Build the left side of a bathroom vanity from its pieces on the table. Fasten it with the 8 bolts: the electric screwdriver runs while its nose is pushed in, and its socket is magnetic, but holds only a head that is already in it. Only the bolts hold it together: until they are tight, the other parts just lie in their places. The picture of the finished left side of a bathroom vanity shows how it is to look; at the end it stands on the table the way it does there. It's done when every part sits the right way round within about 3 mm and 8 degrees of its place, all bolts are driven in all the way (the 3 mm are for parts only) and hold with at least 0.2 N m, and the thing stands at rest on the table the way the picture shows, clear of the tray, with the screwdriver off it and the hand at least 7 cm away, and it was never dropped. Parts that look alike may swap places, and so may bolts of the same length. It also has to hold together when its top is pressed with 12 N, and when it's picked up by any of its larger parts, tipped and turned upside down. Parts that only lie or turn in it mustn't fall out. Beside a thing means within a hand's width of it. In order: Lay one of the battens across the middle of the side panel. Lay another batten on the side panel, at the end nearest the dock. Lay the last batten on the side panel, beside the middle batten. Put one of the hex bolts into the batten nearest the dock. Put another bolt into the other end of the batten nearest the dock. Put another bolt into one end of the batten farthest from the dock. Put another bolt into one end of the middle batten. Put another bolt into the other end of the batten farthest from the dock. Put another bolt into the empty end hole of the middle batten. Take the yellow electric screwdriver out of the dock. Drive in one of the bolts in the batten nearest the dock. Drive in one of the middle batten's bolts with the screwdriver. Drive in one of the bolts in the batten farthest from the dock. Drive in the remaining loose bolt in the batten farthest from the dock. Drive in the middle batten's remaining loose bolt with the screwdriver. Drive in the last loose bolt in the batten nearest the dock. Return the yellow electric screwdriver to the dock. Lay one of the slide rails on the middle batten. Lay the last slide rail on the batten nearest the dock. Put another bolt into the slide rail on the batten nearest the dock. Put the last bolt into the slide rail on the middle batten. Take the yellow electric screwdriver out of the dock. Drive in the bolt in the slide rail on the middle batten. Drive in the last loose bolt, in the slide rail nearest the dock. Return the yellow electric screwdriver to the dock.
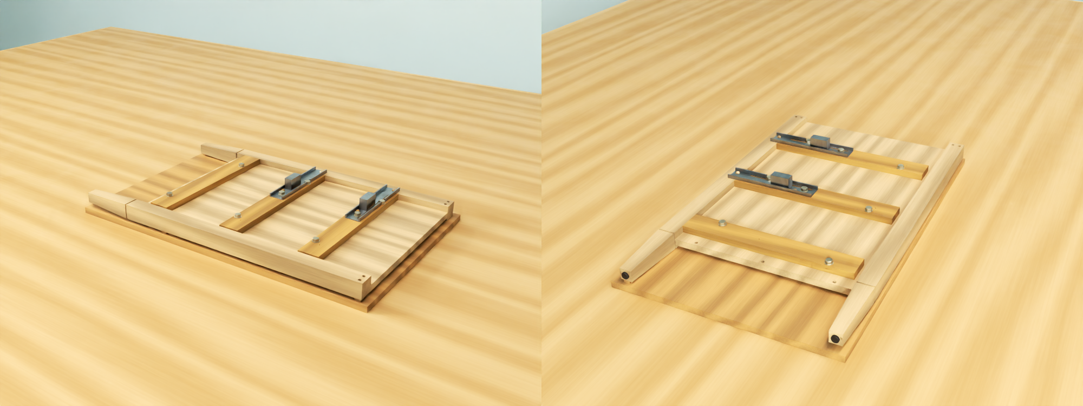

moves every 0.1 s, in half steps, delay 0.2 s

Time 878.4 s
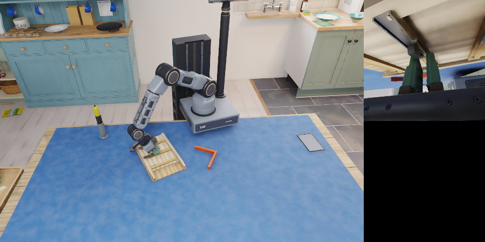C538 R458761519549586515471500596010e477656549

hold
hold
hold
hold
hold
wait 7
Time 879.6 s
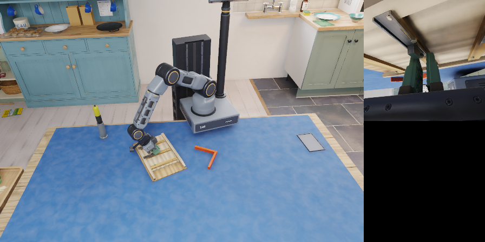C538 R458761519549586515471500596010e477656549

hold
hold
hold
hold
hold
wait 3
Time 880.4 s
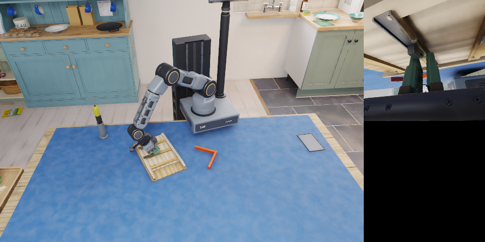C538 R458761519549586515471500596010e477656549

hold
hold
hold
hold
hold
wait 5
